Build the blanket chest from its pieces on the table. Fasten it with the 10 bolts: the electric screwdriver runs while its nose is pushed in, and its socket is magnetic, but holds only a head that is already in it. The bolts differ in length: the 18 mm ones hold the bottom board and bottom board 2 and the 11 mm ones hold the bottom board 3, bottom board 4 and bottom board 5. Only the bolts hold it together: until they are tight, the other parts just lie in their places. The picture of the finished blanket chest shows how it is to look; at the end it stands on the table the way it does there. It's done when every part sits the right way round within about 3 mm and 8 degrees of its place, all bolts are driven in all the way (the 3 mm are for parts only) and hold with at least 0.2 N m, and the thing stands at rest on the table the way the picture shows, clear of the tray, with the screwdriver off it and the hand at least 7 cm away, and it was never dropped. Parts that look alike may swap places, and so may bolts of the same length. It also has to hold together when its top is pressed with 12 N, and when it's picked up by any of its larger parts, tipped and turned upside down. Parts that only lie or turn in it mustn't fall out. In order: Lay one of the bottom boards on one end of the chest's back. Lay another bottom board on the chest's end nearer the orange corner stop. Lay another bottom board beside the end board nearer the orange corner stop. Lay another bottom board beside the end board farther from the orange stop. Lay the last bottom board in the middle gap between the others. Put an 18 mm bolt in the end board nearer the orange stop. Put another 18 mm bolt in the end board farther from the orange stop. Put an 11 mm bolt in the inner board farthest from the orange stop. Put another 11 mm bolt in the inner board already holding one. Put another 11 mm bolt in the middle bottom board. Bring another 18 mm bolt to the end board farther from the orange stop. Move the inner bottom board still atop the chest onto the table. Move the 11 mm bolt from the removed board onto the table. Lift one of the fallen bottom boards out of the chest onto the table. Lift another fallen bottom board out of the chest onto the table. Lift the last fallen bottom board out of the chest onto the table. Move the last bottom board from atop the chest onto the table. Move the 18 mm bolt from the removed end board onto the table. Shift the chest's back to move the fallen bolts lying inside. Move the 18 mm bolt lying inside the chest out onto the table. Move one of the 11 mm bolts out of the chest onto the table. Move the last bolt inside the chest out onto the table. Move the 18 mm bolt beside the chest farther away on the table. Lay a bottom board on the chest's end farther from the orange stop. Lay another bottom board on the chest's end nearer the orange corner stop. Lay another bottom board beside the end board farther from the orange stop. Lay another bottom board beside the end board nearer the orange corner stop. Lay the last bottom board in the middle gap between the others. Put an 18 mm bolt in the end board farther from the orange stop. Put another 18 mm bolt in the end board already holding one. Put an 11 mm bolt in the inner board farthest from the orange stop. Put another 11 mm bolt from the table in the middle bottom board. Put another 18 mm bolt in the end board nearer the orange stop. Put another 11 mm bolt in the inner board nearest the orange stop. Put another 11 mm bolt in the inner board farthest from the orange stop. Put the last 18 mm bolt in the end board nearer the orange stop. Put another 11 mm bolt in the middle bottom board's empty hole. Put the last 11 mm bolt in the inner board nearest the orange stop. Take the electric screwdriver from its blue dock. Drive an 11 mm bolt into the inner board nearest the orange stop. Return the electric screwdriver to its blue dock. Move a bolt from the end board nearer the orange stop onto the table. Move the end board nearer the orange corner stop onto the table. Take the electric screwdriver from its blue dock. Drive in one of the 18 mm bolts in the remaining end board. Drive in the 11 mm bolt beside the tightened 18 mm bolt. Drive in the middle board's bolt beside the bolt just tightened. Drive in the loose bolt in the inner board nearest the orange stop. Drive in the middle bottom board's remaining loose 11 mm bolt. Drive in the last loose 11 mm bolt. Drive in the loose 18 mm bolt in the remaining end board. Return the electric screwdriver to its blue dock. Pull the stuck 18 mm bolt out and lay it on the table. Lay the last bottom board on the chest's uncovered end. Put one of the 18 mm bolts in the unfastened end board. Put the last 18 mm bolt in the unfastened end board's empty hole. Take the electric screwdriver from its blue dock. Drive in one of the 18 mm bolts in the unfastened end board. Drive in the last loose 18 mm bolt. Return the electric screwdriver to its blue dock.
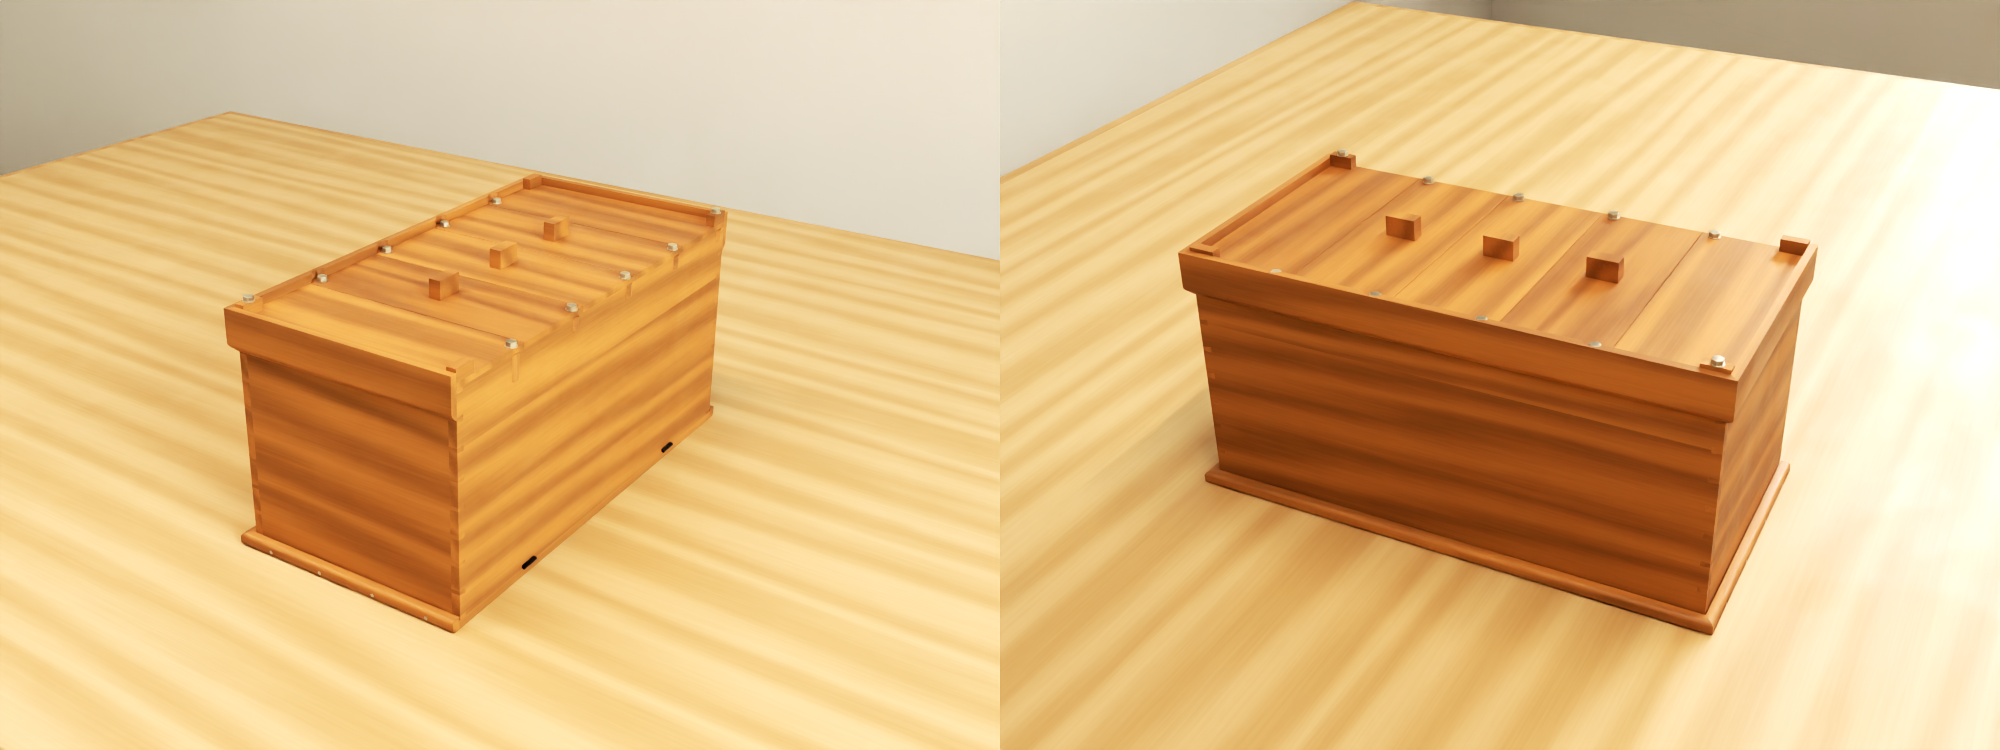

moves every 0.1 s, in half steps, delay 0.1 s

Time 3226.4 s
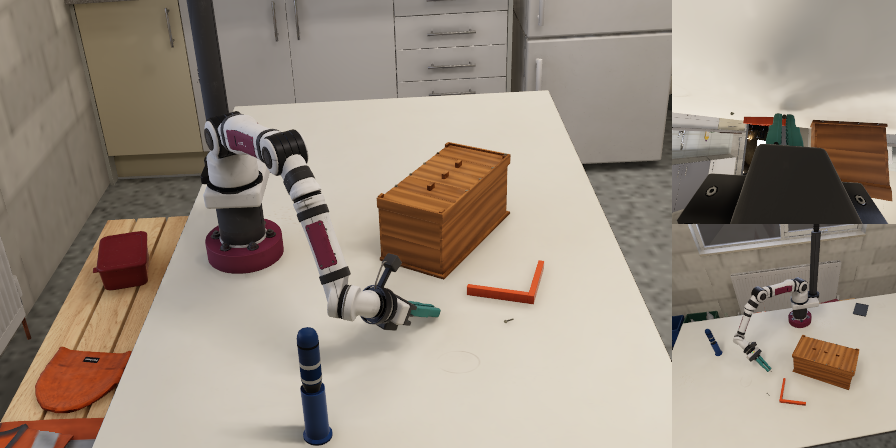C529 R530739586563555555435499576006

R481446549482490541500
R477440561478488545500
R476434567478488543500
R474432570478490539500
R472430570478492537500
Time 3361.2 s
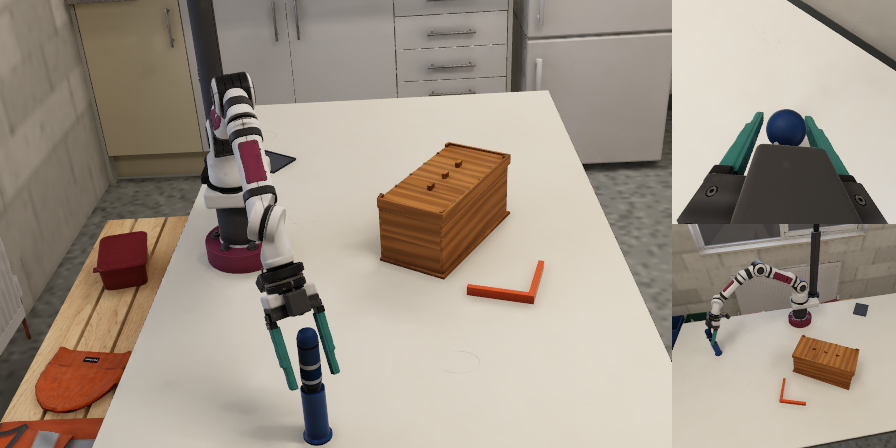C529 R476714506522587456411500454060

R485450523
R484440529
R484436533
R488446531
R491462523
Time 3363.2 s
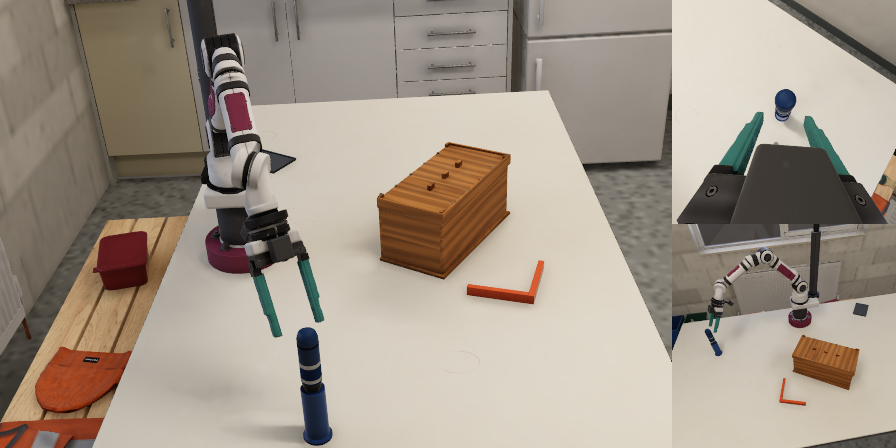C529 R471696515523587456411500454060

done
